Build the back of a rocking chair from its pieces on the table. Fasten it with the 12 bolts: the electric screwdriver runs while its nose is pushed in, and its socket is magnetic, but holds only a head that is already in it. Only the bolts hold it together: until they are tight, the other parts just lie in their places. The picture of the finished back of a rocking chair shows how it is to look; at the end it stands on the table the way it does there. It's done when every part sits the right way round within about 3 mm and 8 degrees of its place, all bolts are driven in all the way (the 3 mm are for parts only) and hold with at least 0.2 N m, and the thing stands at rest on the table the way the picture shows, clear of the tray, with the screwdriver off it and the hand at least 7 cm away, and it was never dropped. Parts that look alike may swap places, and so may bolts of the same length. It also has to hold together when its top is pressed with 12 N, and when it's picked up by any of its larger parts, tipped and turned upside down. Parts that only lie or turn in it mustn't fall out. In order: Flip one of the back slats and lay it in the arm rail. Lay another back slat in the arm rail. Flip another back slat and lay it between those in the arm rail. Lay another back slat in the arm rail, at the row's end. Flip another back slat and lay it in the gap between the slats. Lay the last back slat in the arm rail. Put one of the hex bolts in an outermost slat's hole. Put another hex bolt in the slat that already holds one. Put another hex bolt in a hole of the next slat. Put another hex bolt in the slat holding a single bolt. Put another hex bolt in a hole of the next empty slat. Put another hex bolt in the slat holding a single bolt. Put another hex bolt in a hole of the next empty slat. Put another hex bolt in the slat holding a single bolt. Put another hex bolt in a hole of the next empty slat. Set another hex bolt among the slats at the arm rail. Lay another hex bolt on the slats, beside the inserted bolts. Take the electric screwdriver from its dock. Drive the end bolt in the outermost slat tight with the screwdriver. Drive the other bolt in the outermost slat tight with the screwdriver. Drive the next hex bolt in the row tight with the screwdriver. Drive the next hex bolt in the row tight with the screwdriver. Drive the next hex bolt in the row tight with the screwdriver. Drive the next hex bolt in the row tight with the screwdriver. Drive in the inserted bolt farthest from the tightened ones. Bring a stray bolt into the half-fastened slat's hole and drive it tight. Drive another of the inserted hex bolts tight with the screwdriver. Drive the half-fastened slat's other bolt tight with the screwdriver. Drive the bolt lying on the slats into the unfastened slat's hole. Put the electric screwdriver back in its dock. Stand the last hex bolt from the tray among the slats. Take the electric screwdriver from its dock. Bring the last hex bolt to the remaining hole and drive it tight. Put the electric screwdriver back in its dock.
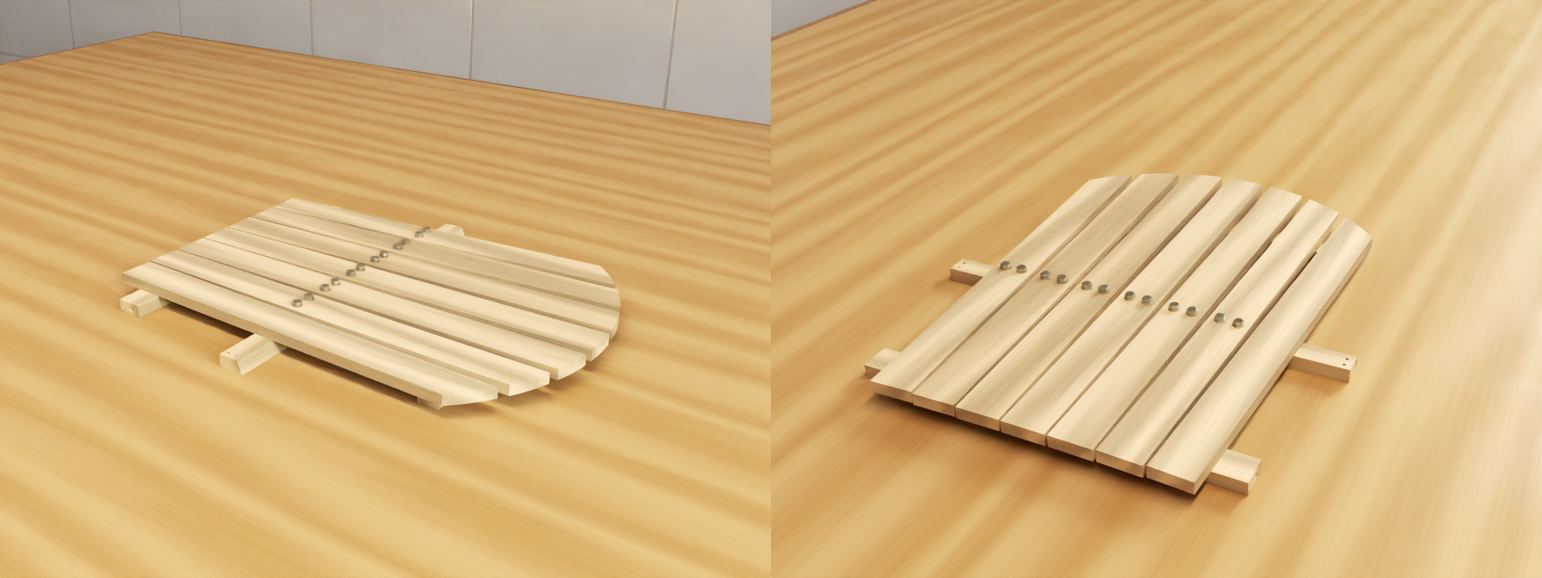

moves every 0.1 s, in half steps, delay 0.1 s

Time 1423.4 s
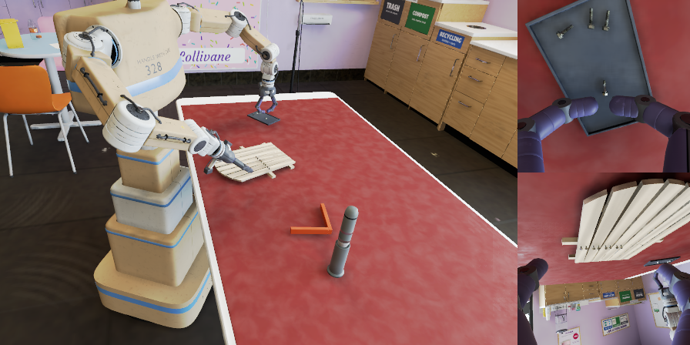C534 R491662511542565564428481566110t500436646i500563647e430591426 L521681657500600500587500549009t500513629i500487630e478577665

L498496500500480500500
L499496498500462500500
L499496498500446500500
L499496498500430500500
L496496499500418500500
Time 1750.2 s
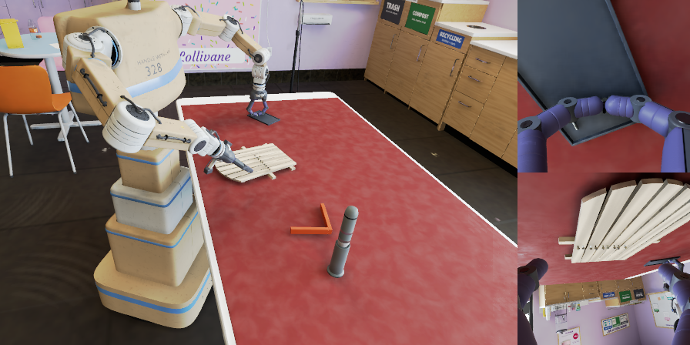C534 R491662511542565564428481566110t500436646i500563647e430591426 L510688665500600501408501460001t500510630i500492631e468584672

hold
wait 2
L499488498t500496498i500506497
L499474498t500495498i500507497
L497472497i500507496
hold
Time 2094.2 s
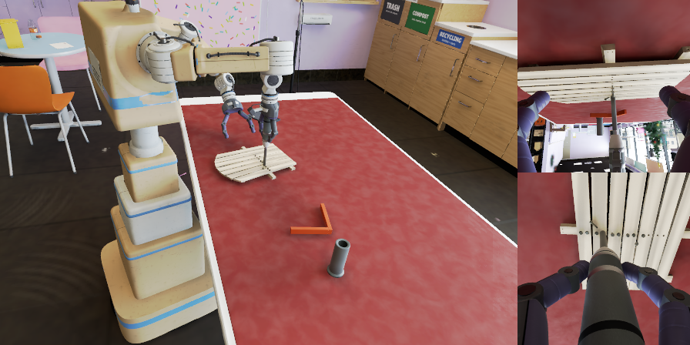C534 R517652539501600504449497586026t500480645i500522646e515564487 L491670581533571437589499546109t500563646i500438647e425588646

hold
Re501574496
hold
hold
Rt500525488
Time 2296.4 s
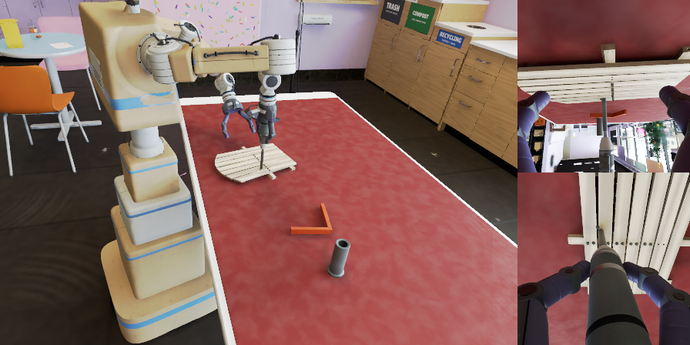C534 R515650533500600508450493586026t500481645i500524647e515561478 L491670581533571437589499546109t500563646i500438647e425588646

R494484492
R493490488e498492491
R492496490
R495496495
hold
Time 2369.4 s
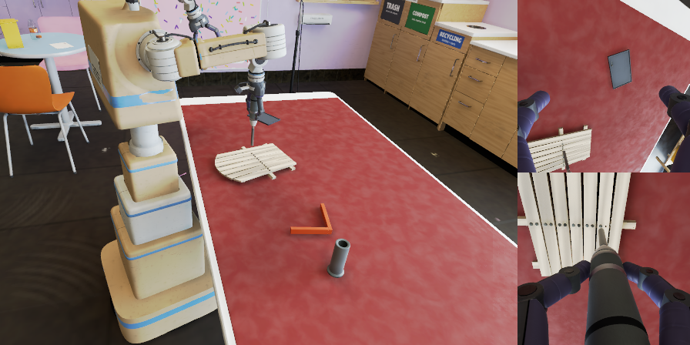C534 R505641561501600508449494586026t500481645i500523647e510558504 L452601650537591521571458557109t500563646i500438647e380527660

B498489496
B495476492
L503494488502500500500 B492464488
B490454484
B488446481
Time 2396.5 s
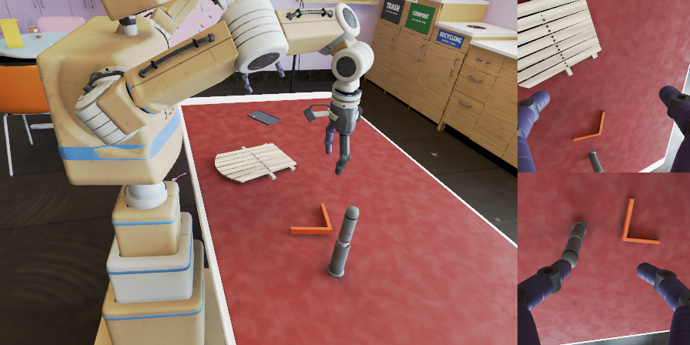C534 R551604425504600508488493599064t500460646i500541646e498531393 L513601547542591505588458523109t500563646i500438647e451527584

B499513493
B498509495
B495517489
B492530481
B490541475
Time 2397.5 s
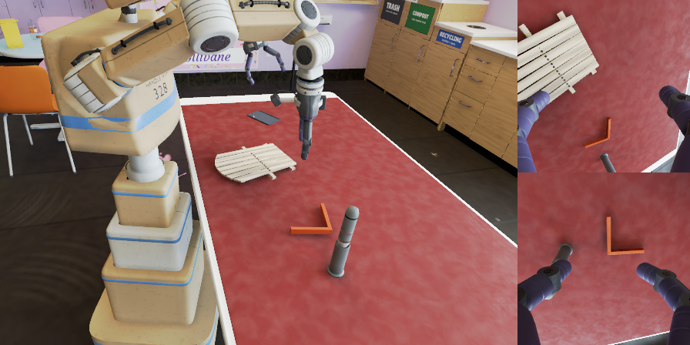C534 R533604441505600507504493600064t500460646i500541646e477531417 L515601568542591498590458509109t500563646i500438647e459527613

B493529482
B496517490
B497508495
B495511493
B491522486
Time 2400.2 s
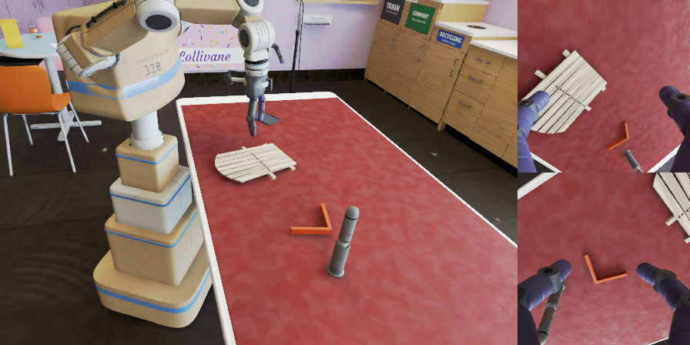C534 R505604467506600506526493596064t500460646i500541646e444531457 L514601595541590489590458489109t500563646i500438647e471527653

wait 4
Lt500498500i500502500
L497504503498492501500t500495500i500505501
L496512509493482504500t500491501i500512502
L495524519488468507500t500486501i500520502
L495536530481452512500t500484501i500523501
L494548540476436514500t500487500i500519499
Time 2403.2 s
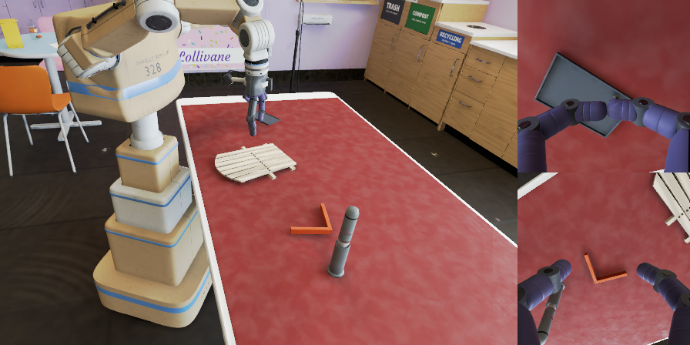C534 R505604467506600506526493596064t500460646i500541646e444532458 L507669650506600499400506505000t500510624i500494623e465570676

L493544537500432506500t500508505
L493532529501448504500
L494518517501468502500
L496506507500484500500i500499500
L498500501500494500500
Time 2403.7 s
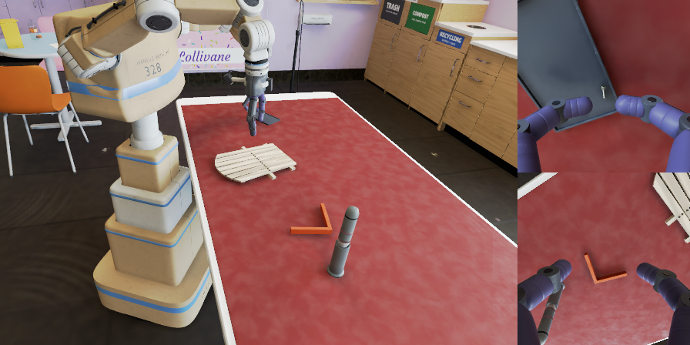C534 R505604467506600506526493596064t500460646i500541646e444532458 L506681660500600500412500452020t500519630i500482631e467575674

hold
hold
hold
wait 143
L496496499500500502500t500494500i500505500
L497496497492500516500
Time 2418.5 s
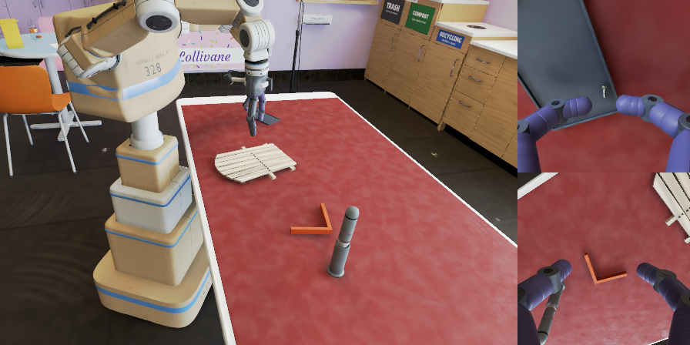C534 R505604467506600506526493596064t500460646i500541646e444532458 L506681660500600500413500450021t500519630i500482631e467575674

L497494497485500525500i500505500
L499494496489500518500t500501500i500501500
Lt500499499i500505498
Lt500495496i500510494
L496496499500500500500t500490494i500515491
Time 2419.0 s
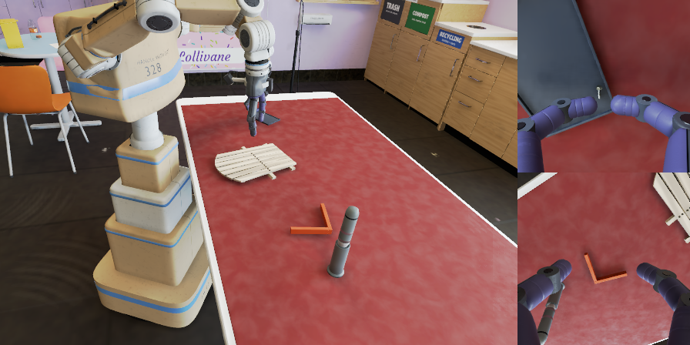C534 R505605467506600506526493596064t500460646i500541646e444532458 L505681659487599493414485451011t500514630i500487630e472576670

Li500513493
Lt500503503i500494505
hold
hold
hold
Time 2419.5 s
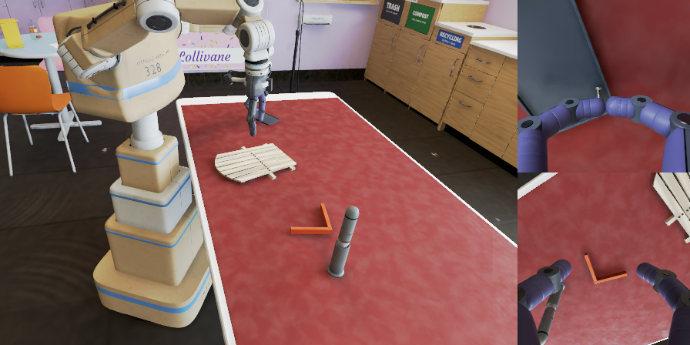C534 R505604467506600506526493596064t500460646i500541646e444532458 L505681659487599493414485451002t500511629i500492629e472576670

hold
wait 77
L498504500
L496518499
L496526499
L498524500
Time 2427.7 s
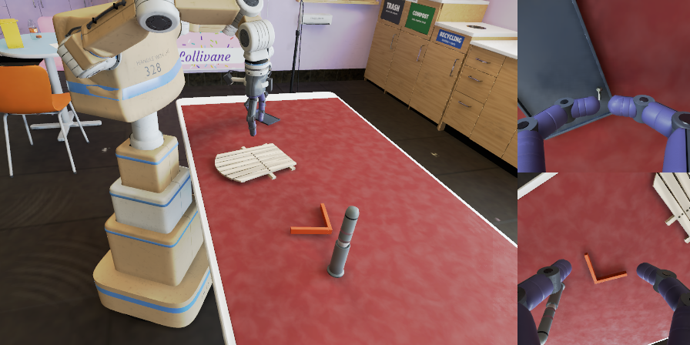C534 R505604467506600506526493596064t500460646i500541646e444532458 L505682659487599493414485451007t500512630i500489631e473577669

L498516500
L498512500
L499506498
hold
hold
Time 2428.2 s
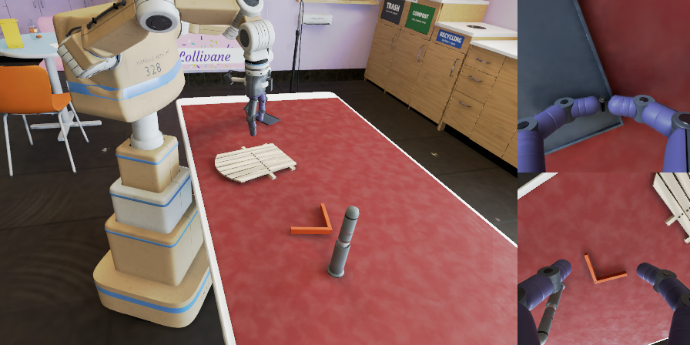C534 R505604467506600506526493596064t500460646i500541646e444532458 L505688660487599493414485451007t500512630i500489631e474581667

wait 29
L499498498
hold
Lt500500501
hold
hold
hold
hold
hold
hold
Lt500500501
hold
hold
Lt500501502
hold
hold
hold
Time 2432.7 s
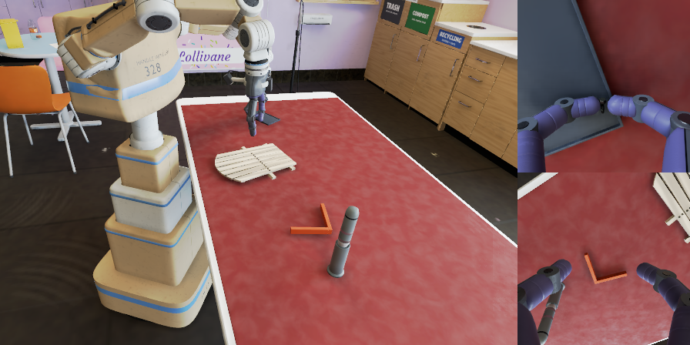C534 R505604467506600506526493596064t500460646i500541646e444532458 L505688659487599493414485451006t500512630i500489631e474581667

Lt500497501i500504500
Lt500496500i500505500
Lt500496500i500505500
Lt500499500i500502500
Lt500499499i500504497
hold
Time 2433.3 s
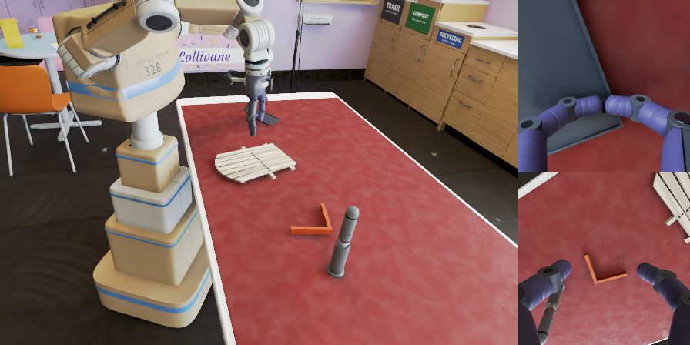C534 R505604467506600506526493596064t500460646i500541646e444532458 L505688659487599493414485451001t500509630i500491632e474581667

hold
hold
Li500503498
hold
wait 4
L498494500t500497499i500506497
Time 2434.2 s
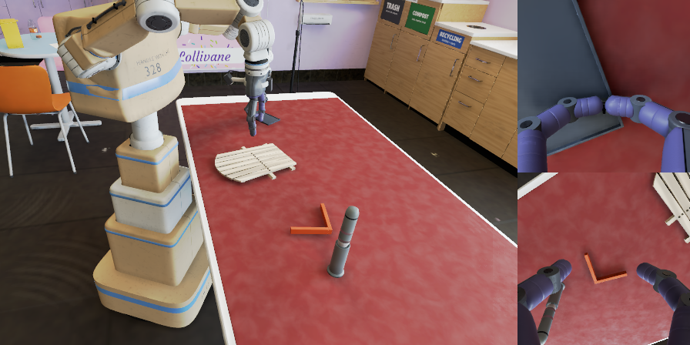C534 R505604467506600506526493596064t500460646i500541646e444532458 L505688659487599493414485451002t500510629i500492631e474581667

L498482500i500507496
L497476497t500496498
L497482497
hold
hold
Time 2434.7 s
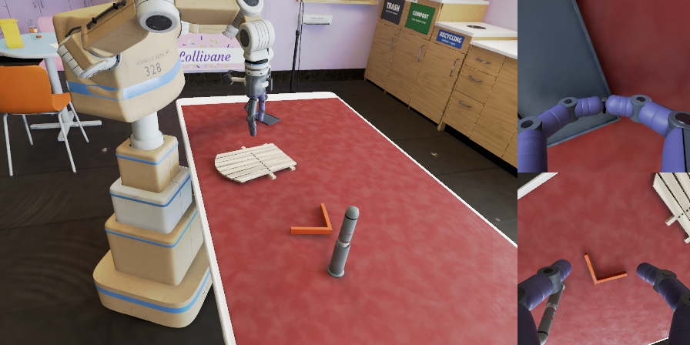C534 R505604467506600506526493596064t500460646i500541646e444532458 L505685659487599493414485451001t500510630i500492631e474579668

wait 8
Lt500495497
hold
hold
hold
hold
hold
Li500506497
hold
hold
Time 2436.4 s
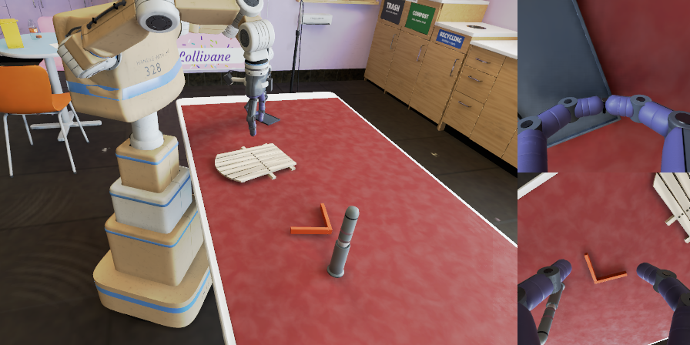C534 R505604467506600506526493596064t500460646i500541646e444532458 L505685659487599493414485451001t500510630i500492631e474579668

hold
Li500507496
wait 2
L498496500500500498500
L501494502501500494500
L505494505504500491500
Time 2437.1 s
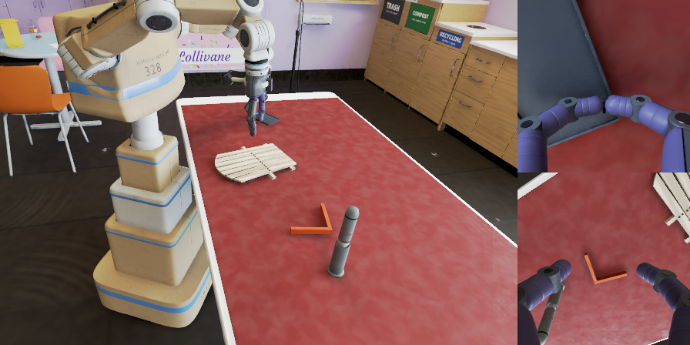C534 R505604467506600506526493596064t500460646i500541646e444532458 L505685659487599493414485451001t500510630i500492631e473579668

L506494508510500486500
L508500510510500486500
L508506510507500487500
L504510507504500491500
L500510502
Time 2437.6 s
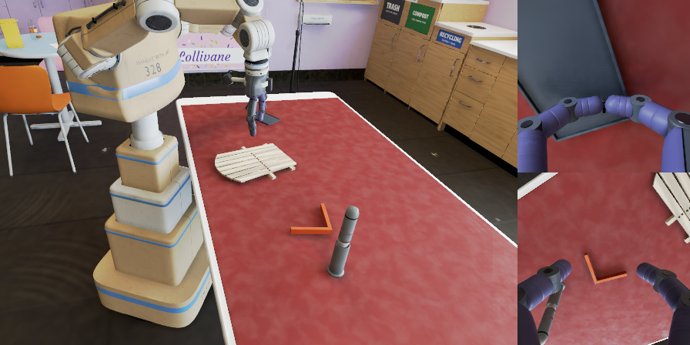C534 R505604467506600506526493596064t500460646i500541646e444532458 L508686662497600498413496450001t500510630i500492631e471578671

L498506501
L498500500500500498500
hold
hold
hold
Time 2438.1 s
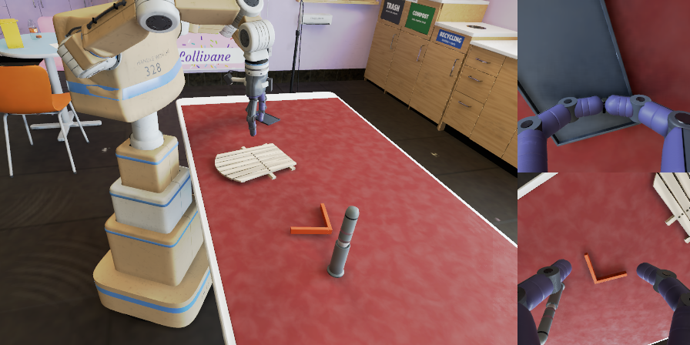C534 R505604467506600506526493596064t500460646i500541646e444532458 L508688663500600500413500450001t500510630i500492631e470579671

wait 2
Lt500497498i500505497
Lt500499499i500502499
Lt500501500i500499500
Lt500503500i500497500
Lt500504500i500495500
Lt500503500
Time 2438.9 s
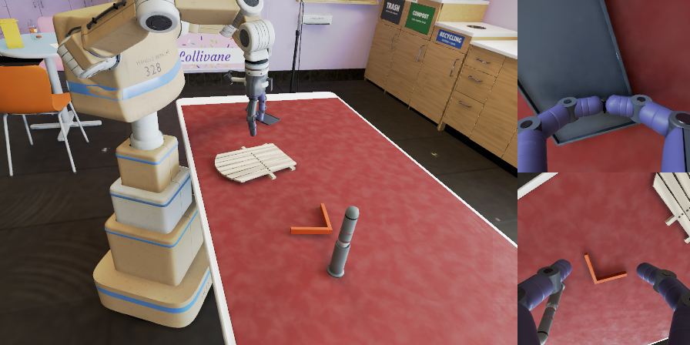C534 R505604467506600506526493596064t500460646i500541646e444532458 L508688663500600500413500450003t500511630i500491631e470579671

hold
hold
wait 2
L496492499
L498470500
L498450500
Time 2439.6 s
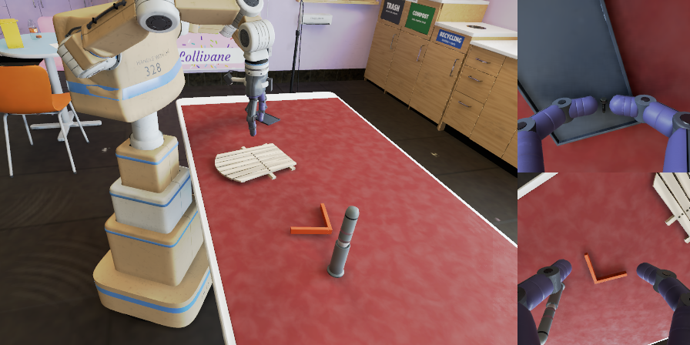C534 R505604467506600506526493596064t500460646i500541646e444532458 L508688663500600500413500450010t500514630i500487631e470579672

L498458500
hold
hold
hold
hold
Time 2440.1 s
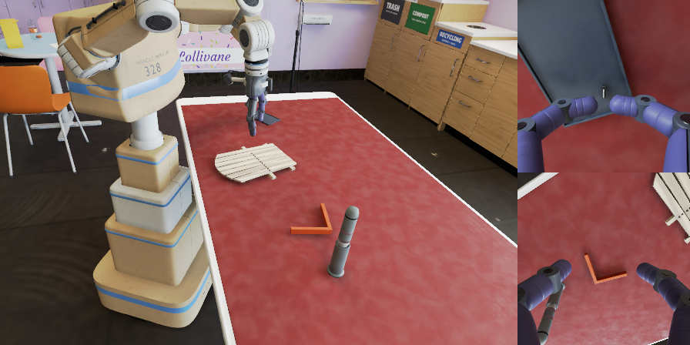C534 R505604467506600506526493596064t500460646i500541646e444532458 L508681663500600500413500450010t500514630i500487631e468576674

hold
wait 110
L499502498t500499500i500501500
L498514500
L496524499
L496524499t500499500i500501500
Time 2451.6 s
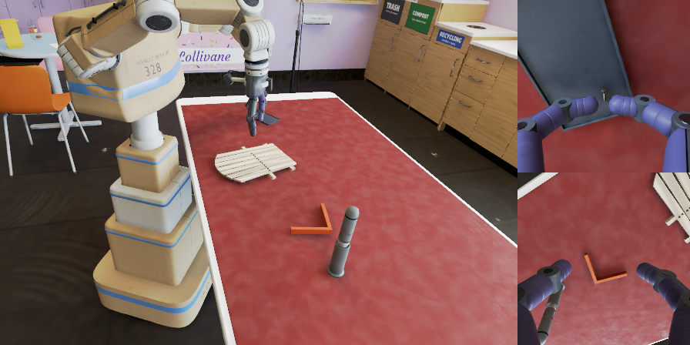C534 R505604467506600506526493596064t500460646i500541646e444532458 L508684663500600500413500450009t500513630i500488631e468577673

L496518499
L496514499
L496510499
hold
hold
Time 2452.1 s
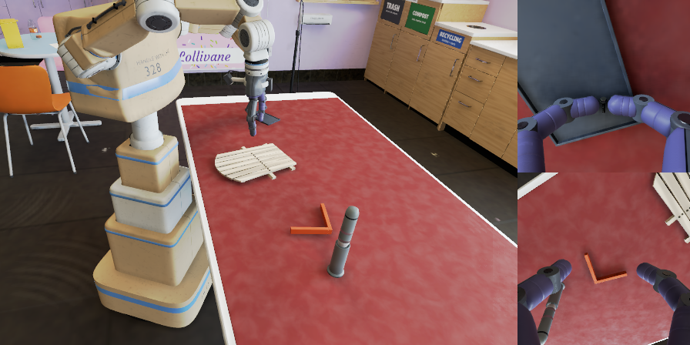C534 R505604467506600506526493596064t500460646i500541646e444532458 L508689663500600500413500450007t500512630i500488631e470580672

hold
hold
hold
hold
hold
hold
hold
hold
hold
hold
hold
hold
hold
L497494497
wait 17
L499496498
hold
hold
hold
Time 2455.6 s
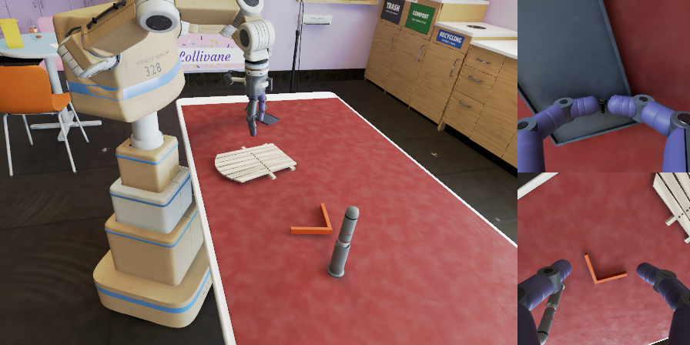C534 R505604467506600506526493596064t500460646i500541646e444532458 L508688663500600500413500450007t500512630i500488631e470580672

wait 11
L498498500
hold
hold
hold
hold
hold
hold
hold
hold
L498496500
hold
hold
hold
hold
hold
hold
hold
Lt500495500i500505500
hold
Li500505500
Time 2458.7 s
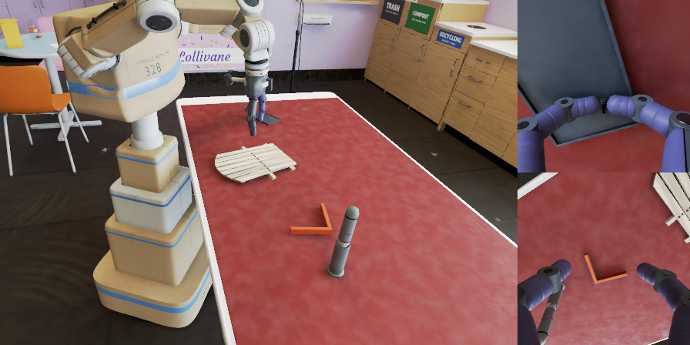C534 R505604467506600506526493596064t500460646i500541646e444532458 L508688663500600500413500450006t500511630i500489631e470580672

Lt500500499i500502498
Lt500500498i500504497
hold
Lt500498499
Li500503499
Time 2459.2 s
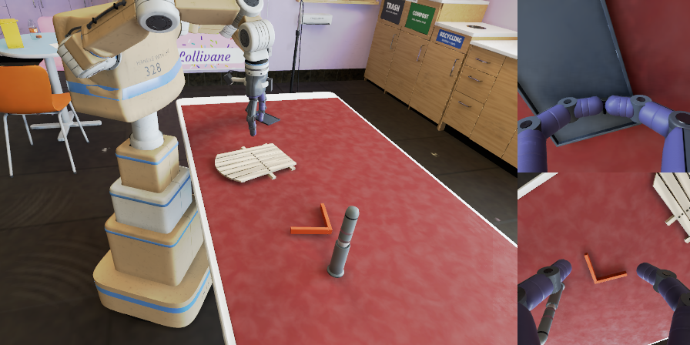C534 R505604467506600506526493596064t500460646i500541646e444532458 L508688663500600500413500450001t500510629i500492630e470580672

hold
hold
hold
hold
hold
L498494500t500497499i500505498
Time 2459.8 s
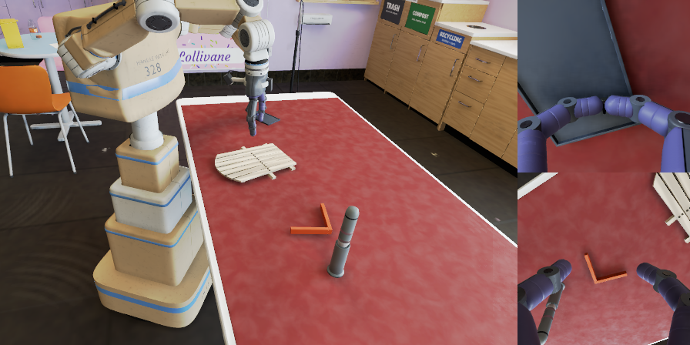C534 R505604467506600506526493596064t500460646i500541646e444532458 L508688663500600500413500450001t500509630i500491631e470580672

L498482500t500496498i500507496
L499472498e502484499
L500478498
L499490498
hold
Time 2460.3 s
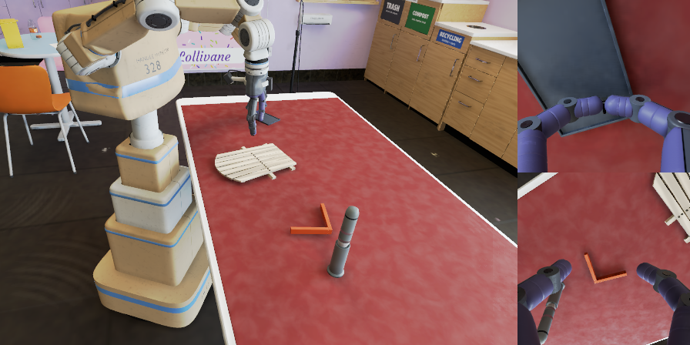C534 R505604467507600506526493596064t500460646i500541646e444530457 L508685663500600500413500450001t500509630i500492631e469577672

hold
hold
hold
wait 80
L496492499
L497488497
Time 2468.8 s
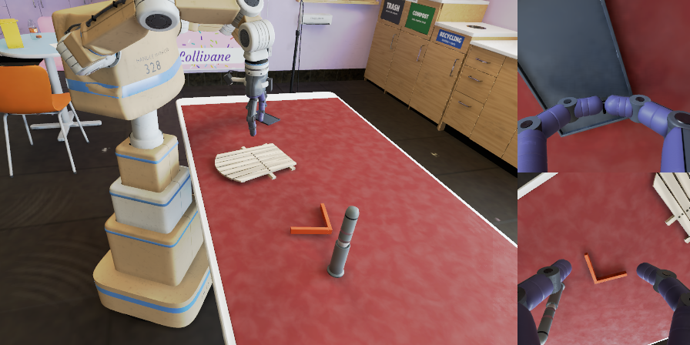C534 R505604467506600506526493596064t500460646i500541646e444531457 L508685663500600500413500450001t500509630i500492631e469577672

L498482493500502500500
L497478489500504500500
L494476476500510500500
L491478461500516500500
L491486444502524500500
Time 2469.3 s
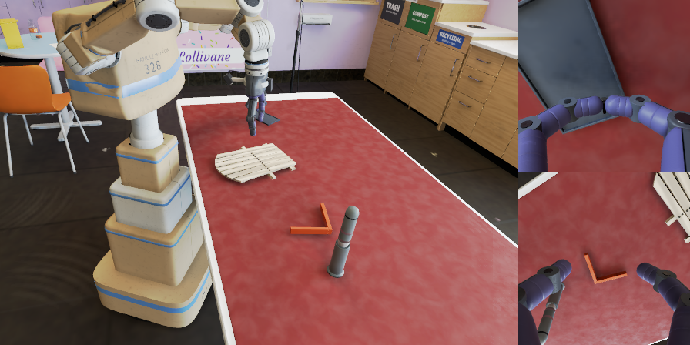C534 R505604467506600506526493596064t500460646i500541646e444531457 L508680659500600500411500455001t500509630i500492631e468575673

L491490432500528500500
L491492423500530500500
L489494421500532500500
L491496423500532502500e536500464
L490498425500532502500
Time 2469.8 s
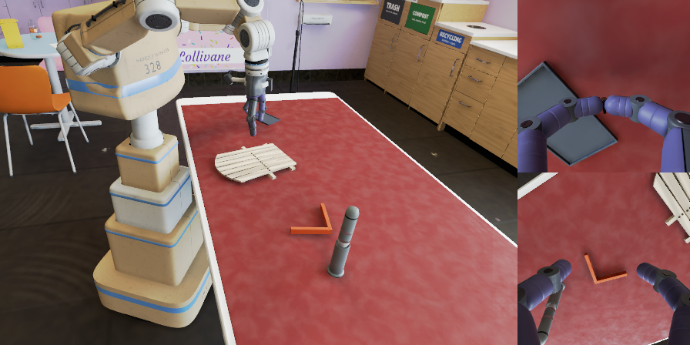C534 R505604467506600506526493596064t500460646i500541646e444531457 L506679643501600500403501477001t500509630i500492631e473576669

L489498421500534500500
L487496422500532500500
L489496423500532500500
L489498423498532500500e536502447
L488498425498532500500
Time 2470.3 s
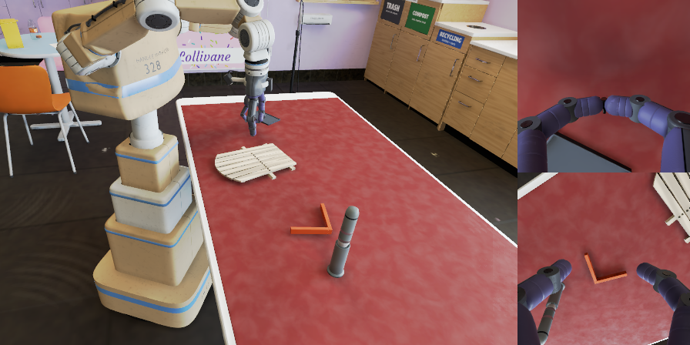C534 R505604467506600506526493596064t500460646i500541646e444531457 L504679620500600500401500510001t500509630i500492631e482577658

L486496424500532500500
L484496424500532500500
L486496426500530500500
L488496425500532500500
L491498423500532500500e524502428
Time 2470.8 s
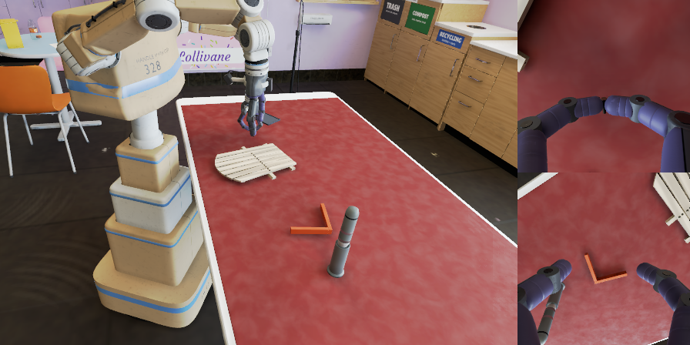C534 R505604467506600506526493596064t500460646i500541646e444531457 L501679601500600500408500539001t500509630i500492631e490578644

L490498425500532500500
L490494425498532500500
L489494423498532500500
L488498425500532498500
L489500423500532498500
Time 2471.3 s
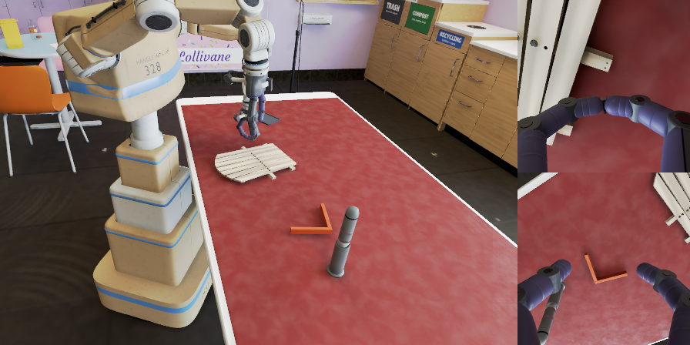C534 R505604467506600506526493596064t500460646i500541646e444531457 L499679580500600500423500564001t500509630i500492631e494579626

L488498425500532500500e499500421
L488496427500532500500
L491498432498530500500
L492502442498524500500
L492504457500518500500
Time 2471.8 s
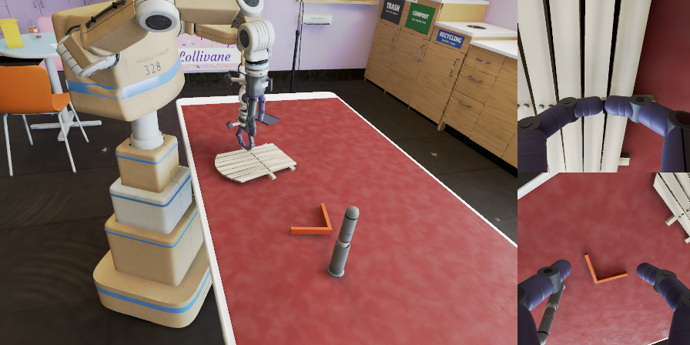C534 R505604466506600506526493596064t500460646i500541646e444531457 L497680561500600500445500583001t500509630i500492631e494579606

L494508474500512498500
L497510487
L499508496498502500500
L498506500
hold
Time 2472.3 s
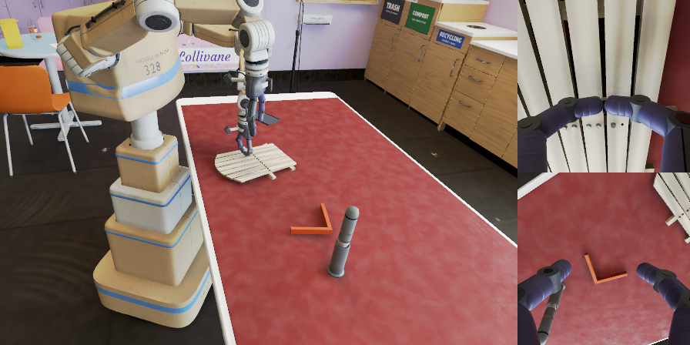C534 R505604466506600506526493596064t500460646i500541646e444531457 L496682555500600500451500587001t500509630i500492631e492581599

hold
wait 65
L498500501
L498504501
L498508501
L498510500
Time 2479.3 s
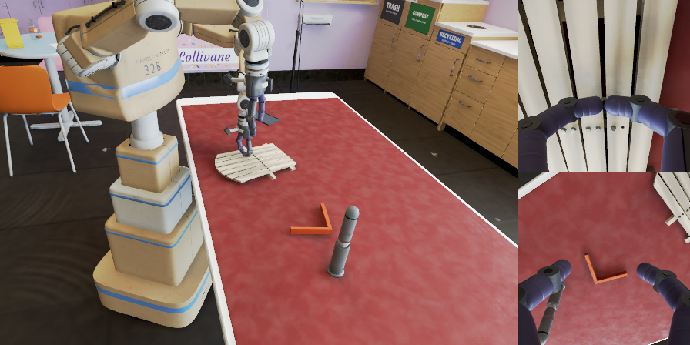C534 R505604466506600506526493596064t500460646i500541646e444531457 L496683555500600500451500587001t500509630i500492631e492582599

L498506501
hold
hold
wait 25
Lt500495497
hold
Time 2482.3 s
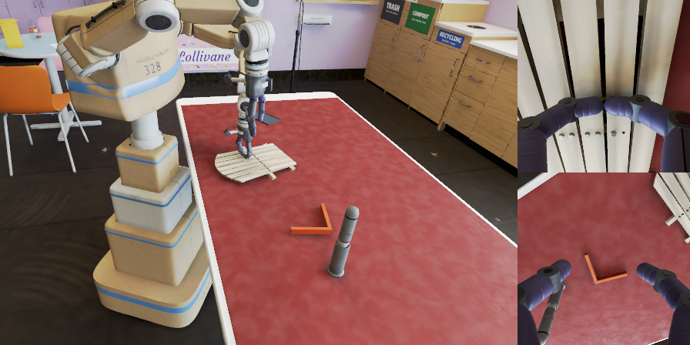C534 R505604466506600506526493596064t500460646i500541646e444531457 L496685555500600500451500587001t500509630i500492631e492583598

hold
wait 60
L498500500
hold
L498498501
hold
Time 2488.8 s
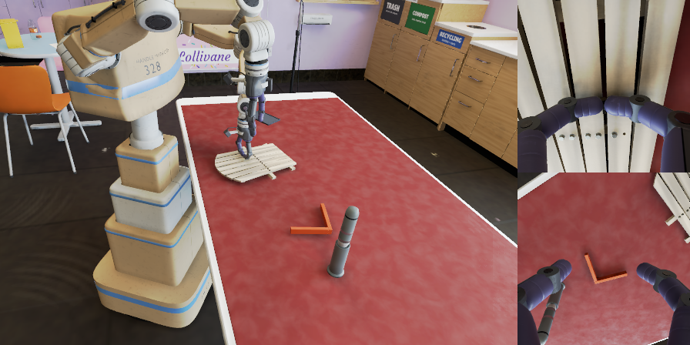C534 R505604466506600506526493596064t500460646i500541646e444531457 L496685555500600500451500587001t500509630i500492631e491584598

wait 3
Lt500496497
Lt500498499i500503498
Lt500501500i500499500
Lt500502500i500498500
Lt500501500i500499500
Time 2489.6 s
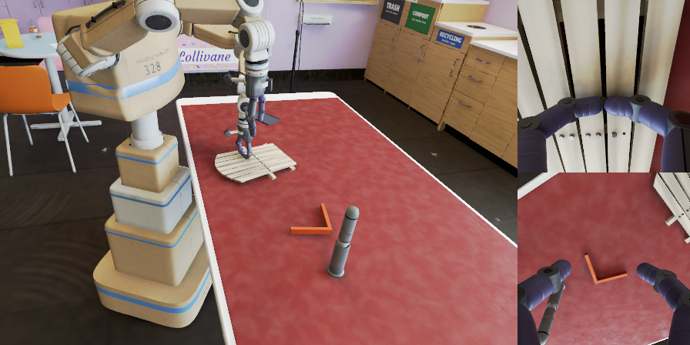C534 R505604466506600506526493596064t500460646i500541646e444531457 L496685555500600500451500587002t500509630i500491631e491584598

Lt500502500i500498500
Lt500502500i500497500
hold
Li500499500
Lt500502500i500498500
Lt500502500
